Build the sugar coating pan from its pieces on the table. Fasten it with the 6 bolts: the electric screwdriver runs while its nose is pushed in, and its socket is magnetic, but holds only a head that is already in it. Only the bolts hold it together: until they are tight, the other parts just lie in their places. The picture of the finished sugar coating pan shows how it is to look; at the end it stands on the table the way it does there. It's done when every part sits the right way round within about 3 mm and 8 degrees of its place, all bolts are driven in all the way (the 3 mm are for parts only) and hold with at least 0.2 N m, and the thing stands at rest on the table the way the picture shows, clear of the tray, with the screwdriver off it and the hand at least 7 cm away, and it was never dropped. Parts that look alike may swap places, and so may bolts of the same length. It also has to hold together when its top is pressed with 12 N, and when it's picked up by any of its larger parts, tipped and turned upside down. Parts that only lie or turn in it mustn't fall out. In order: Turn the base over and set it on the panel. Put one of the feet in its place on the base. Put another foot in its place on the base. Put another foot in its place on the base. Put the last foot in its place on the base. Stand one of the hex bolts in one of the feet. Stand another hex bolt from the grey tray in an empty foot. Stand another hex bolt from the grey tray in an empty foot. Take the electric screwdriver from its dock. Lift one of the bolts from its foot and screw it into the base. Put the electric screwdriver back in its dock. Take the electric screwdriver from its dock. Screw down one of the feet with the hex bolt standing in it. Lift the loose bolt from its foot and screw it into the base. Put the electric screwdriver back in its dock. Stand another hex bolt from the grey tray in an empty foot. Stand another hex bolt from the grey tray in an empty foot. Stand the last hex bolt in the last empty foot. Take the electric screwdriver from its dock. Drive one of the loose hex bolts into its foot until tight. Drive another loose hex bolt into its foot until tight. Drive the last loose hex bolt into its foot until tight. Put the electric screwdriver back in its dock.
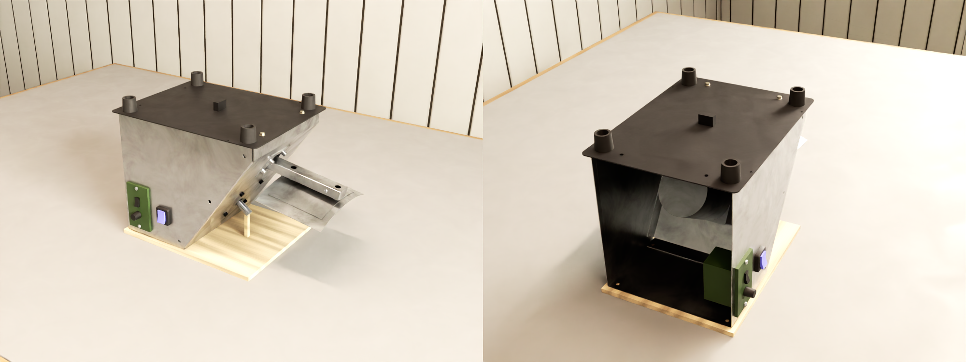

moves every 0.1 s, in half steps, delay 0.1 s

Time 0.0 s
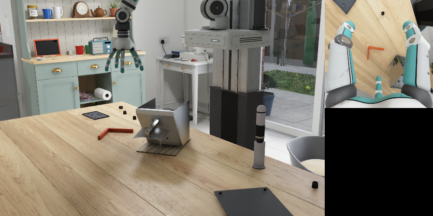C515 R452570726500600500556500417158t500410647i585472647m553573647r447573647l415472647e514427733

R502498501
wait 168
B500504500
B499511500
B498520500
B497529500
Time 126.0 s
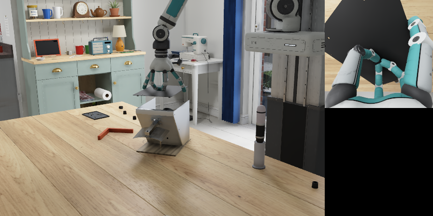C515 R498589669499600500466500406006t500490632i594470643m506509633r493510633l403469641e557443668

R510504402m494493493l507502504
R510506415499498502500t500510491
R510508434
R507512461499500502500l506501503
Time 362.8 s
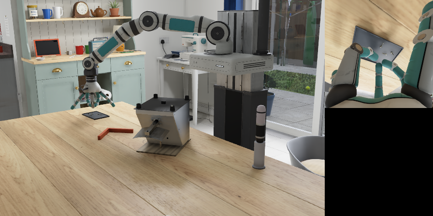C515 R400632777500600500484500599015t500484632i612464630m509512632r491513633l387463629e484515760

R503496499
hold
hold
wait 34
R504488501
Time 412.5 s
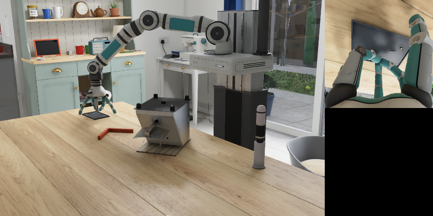C515 R406639779500600500498500600001t500492632i596469641m505506632r494507633l404469642e485514762

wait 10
R503500499r502498499
R501508498i501500500m498499499l499500499
R501514498i502499499l498500499
R501516498501500503500
R501510498i502499499l497499498
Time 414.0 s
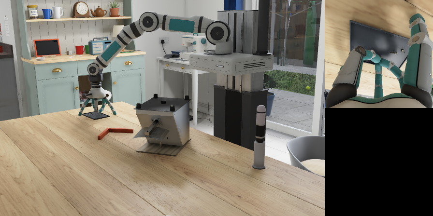C515 R406642779500600500498500600001t500492632i597468641m505507632r494507633l403469641e484516762

R503504499i502499498
R503500499t500502498i502499499l498499498
Ri502500499l498499499
Ri502500499
hold
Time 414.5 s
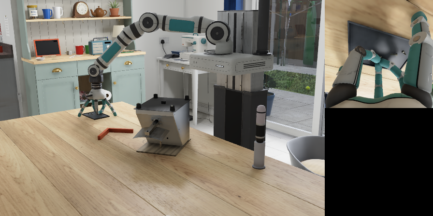C515 R406643779499600500498500600001t500492632i601468639m505507632r494507633l399467639e484516762

Rm499499499
hold
Rl499500499
Rt500502499r501498499
Rt500501500m499500500r500499500l499500500
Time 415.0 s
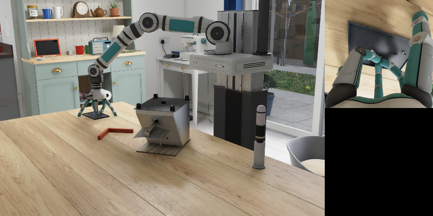C515 R406643779499600500498500600001t500492632i601468639m505507632r494507633l399467638e484516762

Rt500499500m500501500r500501500l500500501
Rm501501500r500501500l501500501
Rm501501500
Rt500498500i501500499m501502500r499502500l499499499
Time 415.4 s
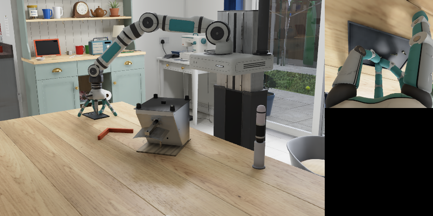C515 R406643779499600500498500600003t500491633i601468639m506507632r493508634l399467639e484516762

Rt500494500i506498495m503504500r497504499l494498495
Rt500493500i509497493m503505500r497505499l492498494
Ri509497493m503504500l492498493
Ri506498495l493498494
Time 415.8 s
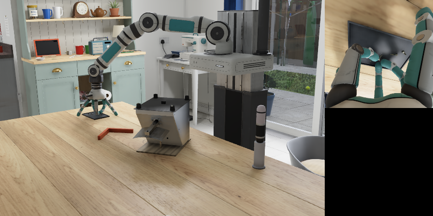C515 R406643779499600500498500600013t500485632i607466634m508511632r491511633l393465634e484516762

Ri504498497
Rl497499498
Rl496499496
Ri501500499
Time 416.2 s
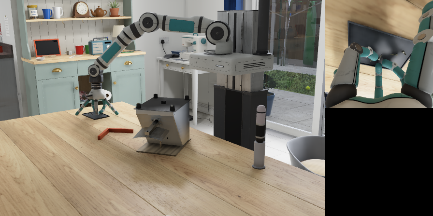C515 R406643779499600500498500600016t500484633i612463630m509513632r490513633l390464632e484516762

Rl498499498
hold
hold
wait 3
R504486501
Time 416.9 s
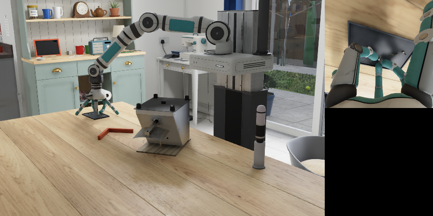C515 R406643779499600500498500600016t500484633i613463629m509513632r490513633l387463629e484516762

R508464503
R511448505
R516450508
R516464508
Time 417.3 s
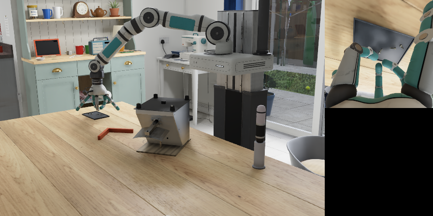C515 R407636780499600500498500600016t500484633i613463629m509513632r490513633l387463629e486510762

R509480504
R504490501
hold
hold
hold
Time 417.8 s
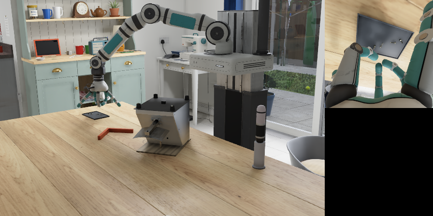C515 R409632781499600500498500600016t500484633i613463629m509513632r490513633l387463629e487505763

hold
hold
hold
hold
hold
hold
hold
R503496499
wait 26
R503498499500498500500
R502494497500484500500
R502492494500466500500
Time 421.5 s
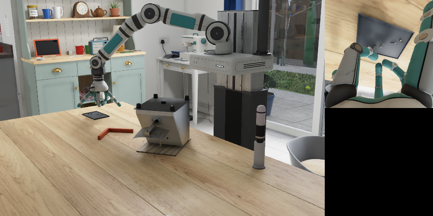C515 R409632781499600500496500600016t500484633i613463629m509513632r490513633l387463629e487505763

R500492493500448500500
R502498494500436500500
R501500496500430500500
R502500497502430501500
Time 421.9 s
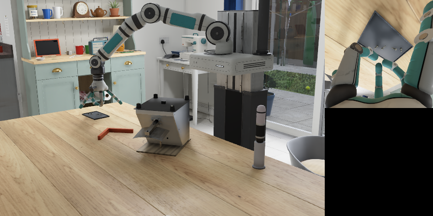C515 R409632779500600500451500587016t500484633i613463629m509513632r490513633l387463629e487505762

R502500497502430501500
R502500497500428500500
R501500496501428498500
R502498497500430500500
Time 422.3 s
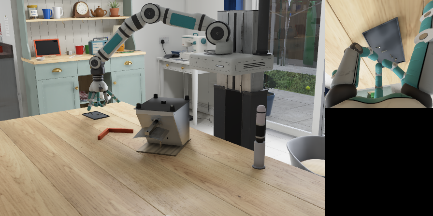C515 R408632779500600500416500555016t500484633i613463629m509513632r490513633l387463629e487505762

R502500497500430500500
R502500497500430500500
R502500494500430500500
R501498496500430500500
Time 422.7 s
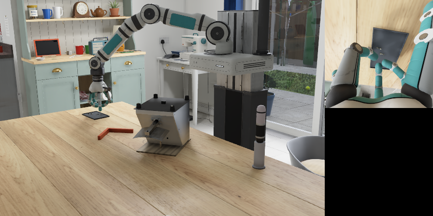C515 R408632778500600500400500505016t500484633i613463629m509513632r490513633l387463629e487506762

R502498497502430501500
R502500497502428501500
R501498496500428500500
R502498497500430500500
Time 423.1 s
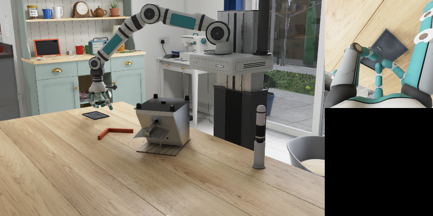C515 R408633777500600500412500453016t500484633i613463629m509513632r490513633l387463629e486506761

R502498497500430500500
R502500494500430500500
R502500494500430500500
R501500496500430500500
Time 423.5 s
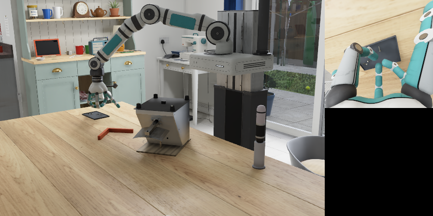C515 R408633776500600500447500415016t500484633i613463629m509513632r490513633l387463629e486506761

R501500496500428500500
R501500496500428500500
R501498496502430501500
R503500495502430501500
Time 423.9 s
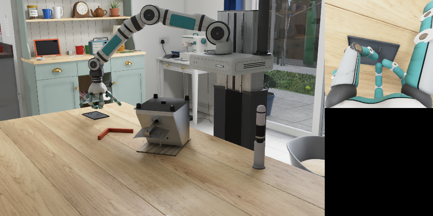C515 R408634775500600500498500400016t500484633i613463629m509513632r490513633l387463629e486507760

R503500495500430500500
R501502496500432500500
R501506496500446500500
R502510497500464500500
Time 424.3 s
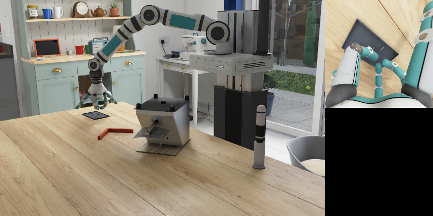C515 R408635774500600500547500412016t500484633i613463629m509513632r490513633l387463629e486507760

R503508499500482500500
R503506499
hold
R504500498499500502500
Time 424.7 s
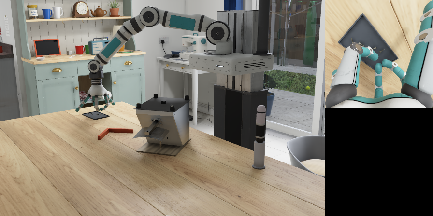C515 R408637774501600500558500418016t500484633i613463629m509513632r490513633l387463629e485509760

hold
R503498499500500500500
hold
hold
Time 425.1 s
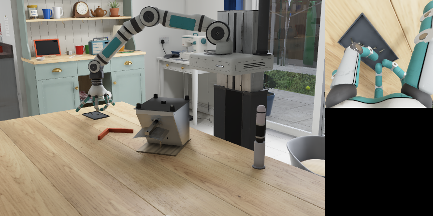C515 R408637774500600500558500418016t500484633i613463629m509513632r490513633l387463629e485509760

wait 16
R505508503500502500500
R509520508500506500500
R509522508500506500500
R505518506501504503500
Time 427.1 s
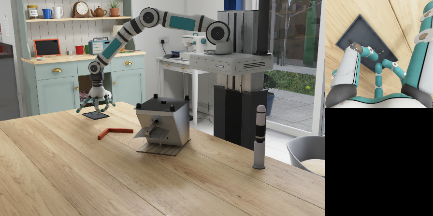C515 R409639775501600500556500417016t500484633i613463629m509513632r490513633l387463629e485511760

R505514503
R503510502500500500500
R503508499
R501508498
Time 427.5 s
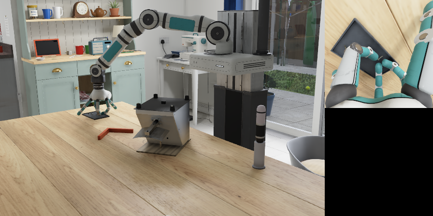C515 R409643776500600500555500416016t500484632i613463629m509513632r490513633l387463629e485513761

hold
R504506498t500498503
hold
Rt500497504
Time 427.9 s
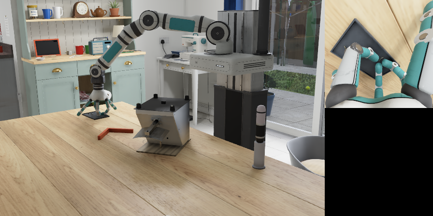C515 R409644776500600500555500416015t500486630i613463629m509513632r490513633l387463629e484514761

hold
Rt500496505
Rt500495505
Rt500495506
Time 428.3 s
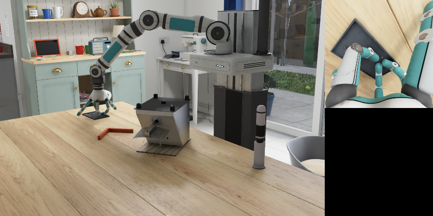C515 R409643776500600500555501416014t500486630i613463629m509513632r490513633l387463629e484514761

Rt500494506
hold
Rt500493506
hold
R503504499t500493506
R503502499t500493506
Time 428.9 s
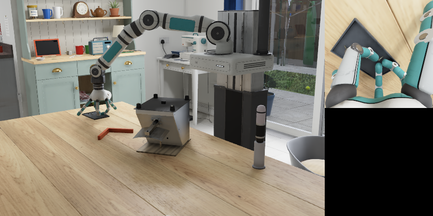C515 R409643776499600501555501416015t500485631i613463629m509513632r490513633l387463629e485514761

R503502499t500493506
hold
hold
Rt500494505
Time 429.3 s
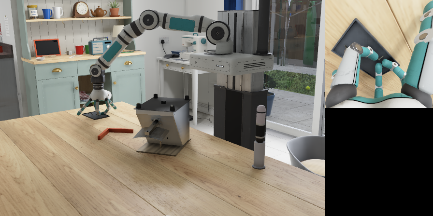C515 R409643776500600500555501416016t500484633i613463629m509513632r490513633l387463629e485513761

hold
hold
hold
hold
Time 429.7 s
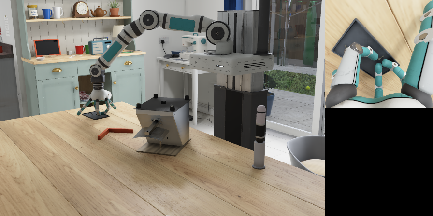C515 R409643776500600500555501416016t500483633i613463629m509513632r490513633l387463629e485513761

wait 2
Rt500495504
R504504498
R503502499
R503500499
hold
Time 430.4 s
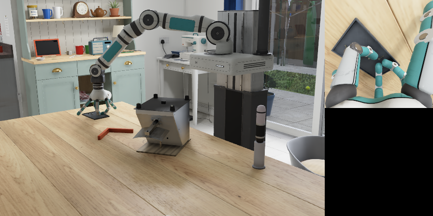C515 R409643776500600500555500416017t500482634i613463629m509513632r490513633l387463629e485513761

Rt500497503
Rt500498502
Rt500499502
hold
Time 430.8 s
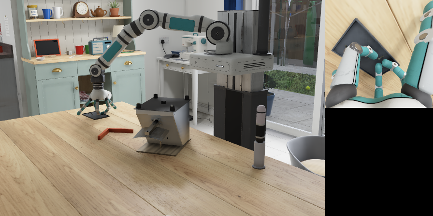C515 R409643776500600500555500416017t500482634i613463629m509513632r490513633l387463629e485513761

Rt500499501
Rt500499501
hold
Rt500500501
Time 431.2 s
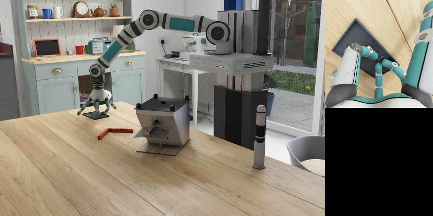C515 R409643776500600500555500416017t500483634i613463629m509513632r490513633l387463629e485513761

hold
Rt500501500r501499500
R503496499t500505499m498497500r503497500
R502488501t500506499m497496500r503496500
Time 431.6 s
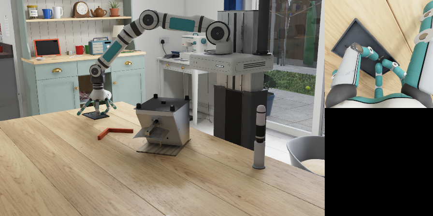C515 R409643776500600500555500416015t500484633i613463629m509513632r491513633l387463629e485513761

R502490501r503496500
R502498501t500502499i499500501m499499499r501498499
R503506499t500505496i496501504m497496496r503496496l503501503
R501508498t500509494i494502505m495494495r505493494l506502505
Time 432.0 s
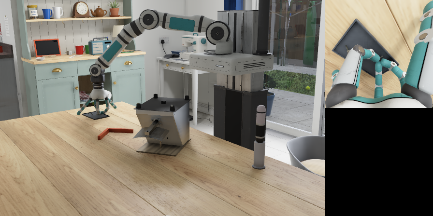C515 R409642776500600500555500416006t500490632i613463629m507509632r493509633l387463629e485513761

R501506498i494502505m495494495l506502505
Rt500496503i498501502m499501502r501502502l502501502
Ri505498495l495499495
Rr501502502
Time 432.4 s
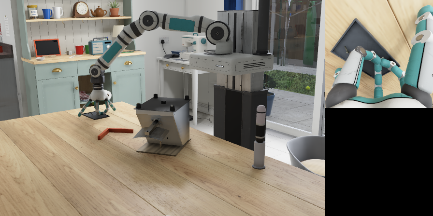C515 R409643776500600500555500416001t500493630i608465633m507507632r493506632l392465633e484514761

R504500498l497499497
R505498496i502499498l498499498
R507498493
R507498493i502499498l496499496
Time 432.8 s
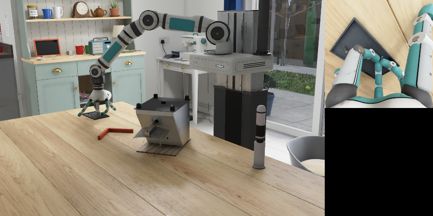C515 R409644776500600500555500416005t500490632i609464633m507508633r493508633l390465632e485514761

R505496493i504499496
R505496493
R506498492l498499497
R506498495
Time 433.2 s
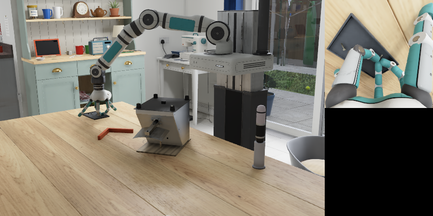C515 R410644774500600500555500416005t500490632i609464632m507508633r493508633l390465632e485513760

R505496496
Rr501501499l498499498
R501490498t500496500m502504499r499504499l498499498
R501482498t500494500m503505499r498505499
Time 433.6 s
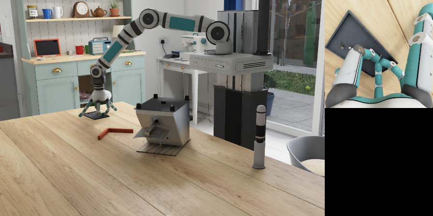C515 R410643773500600500555500416005t500490632i609464632m507508633r493508633l392465634e485512760

R499472497m502504500r498504500
R495468497
R493472495
R498484496
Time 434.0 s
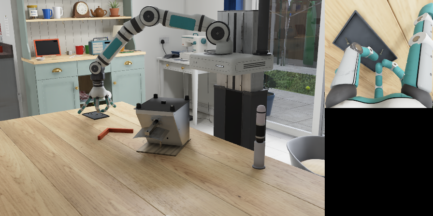C515 R409638773500600500555500416015t500484632i609464632m509512632r491512632l392465634e485509759

R501492498
hold
hold
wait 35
R502496501500506500500
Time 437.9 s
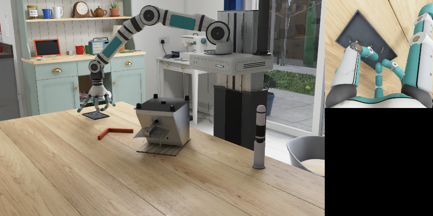C515 R409637772500600500555500416015t500484632i609464632m509512633r491513633l392465634e486508759

R499488504500520500500
R498484506500536500500
R500486507500554500500
R501492506500566500500
